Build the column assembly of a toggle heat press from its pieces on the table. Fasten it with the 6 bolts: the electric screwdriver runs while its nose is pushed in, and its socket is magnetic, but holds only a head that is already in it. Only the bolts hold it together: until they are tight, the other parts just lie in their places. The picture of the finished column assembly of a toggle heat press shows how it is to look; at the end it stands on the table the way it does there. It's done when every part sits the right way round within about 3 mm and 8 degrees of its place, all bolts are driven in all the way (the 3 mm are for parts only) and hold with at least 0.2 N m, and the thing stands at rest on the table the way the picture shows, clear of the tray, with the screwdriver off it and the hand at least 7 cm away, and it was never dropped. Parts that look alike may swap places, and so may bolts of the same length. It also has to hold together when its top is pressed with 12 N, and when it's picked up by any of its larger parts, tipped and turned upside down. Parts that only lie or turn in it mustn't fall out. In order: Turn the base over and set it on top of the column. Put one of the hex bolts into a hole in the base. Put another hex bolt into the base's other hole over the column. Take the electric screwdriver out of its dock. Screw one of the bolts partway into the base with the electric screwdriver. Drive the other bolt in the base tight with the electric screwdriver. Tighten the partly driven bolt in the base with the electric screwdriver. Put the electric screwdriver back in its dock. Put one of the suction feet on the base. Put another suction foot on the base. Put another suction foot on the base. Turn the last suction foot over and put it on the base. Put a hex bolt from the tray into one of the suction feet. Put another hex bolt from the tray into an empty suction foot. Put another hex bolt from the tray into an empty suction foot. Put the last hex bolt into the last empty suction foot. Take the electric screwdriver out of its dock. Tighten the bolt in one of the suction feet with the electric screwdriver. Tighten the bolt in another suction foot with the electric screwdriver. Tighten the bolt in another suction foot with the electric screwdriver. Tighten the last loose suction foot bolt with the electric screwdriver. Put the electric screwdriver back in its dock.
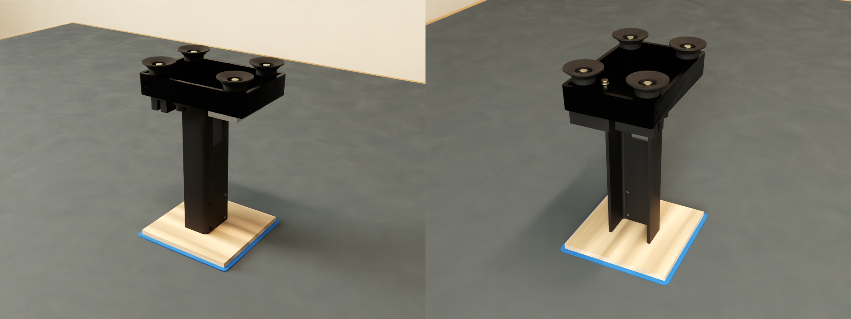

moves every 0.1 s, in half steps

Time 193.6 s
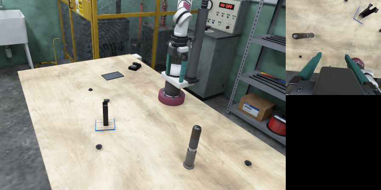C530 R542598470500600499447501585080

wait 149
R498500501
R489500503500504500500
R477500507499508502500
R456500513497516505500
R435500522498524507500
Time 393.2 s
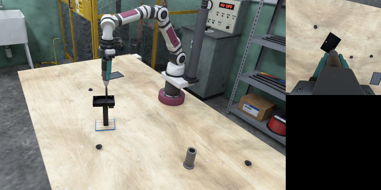C530 R463613490494600495439501579036

R500500500
R500500500
R499500498
hold
R500498500
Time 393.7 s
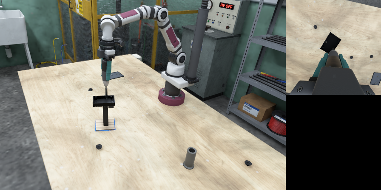C530 R463613490494600495439501579036

hold
R500496500
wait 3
R500500500
hold
R500500500
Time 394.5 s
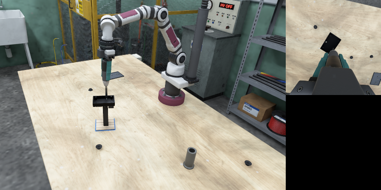C530 R463613490494600495439501579036

R500500500
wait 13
R500500500
hold
R500502500
R500504500
hold
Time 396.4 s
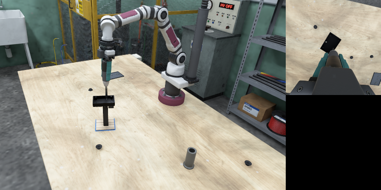C530 R463614490494600495439501579036

R500506500
hold
R500506500
hold
hold
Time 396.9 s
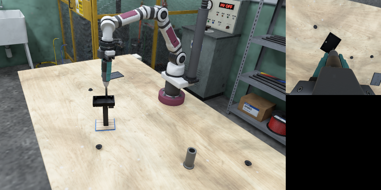C530 R463614490494600495439501579036

hold
hold
R500506500
hold
hold
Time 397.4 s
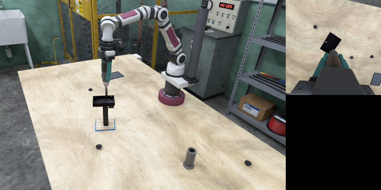C530 R463614490494600495439501579036

hold
hold
R500506500
hold
hold
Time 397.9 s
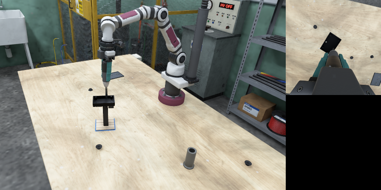C530 R463614490494600495439501579036

hold
hold
R500506500
hold
hold
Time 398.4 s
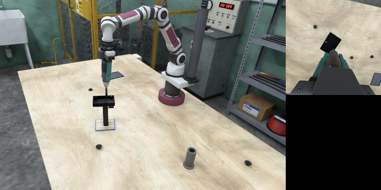C530 R463615490494600495439501579036

hold
hold
R500506500
hold
hold
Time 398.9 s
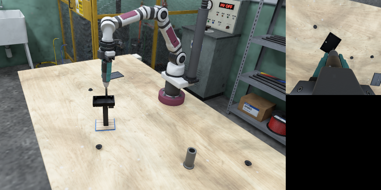C530 R463615490494600495439501579036

hold
R500506500
hold
hold
R500506500
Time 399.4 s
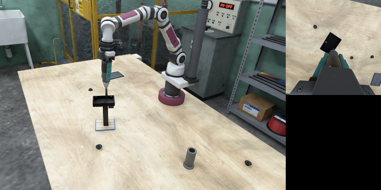C530 R463615490494600495439501579036

hold
hold
R500506500
hold
hold
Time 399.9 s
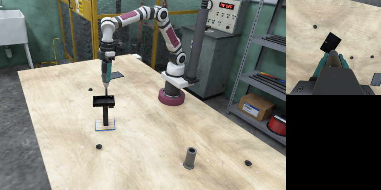C530 R463615490494600495439501579036

R500506500
hold
hold
hold
hold
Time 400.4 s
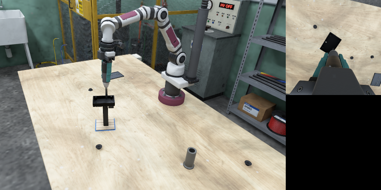C530 R463615490494600495439501579036

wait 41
R500496500
R500482500
R500466492
R498452480
R496460457
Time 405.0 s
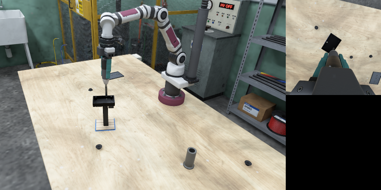C530 R463609488494600495439501579036

R494476437500500500500
R496488439
R497492455
R497494476
hold
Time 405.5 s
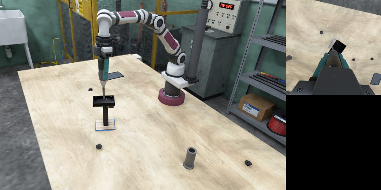C530 R462605476495600496439500579036

hold
hold
hold
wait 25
R502504501
R505516503
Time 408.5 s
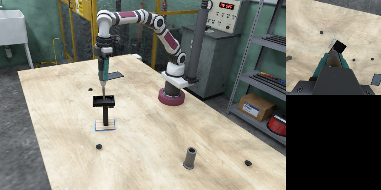C530 R462606476494600495439500579036

R506524505
R505524503
R502518501
R502514499
R500508500
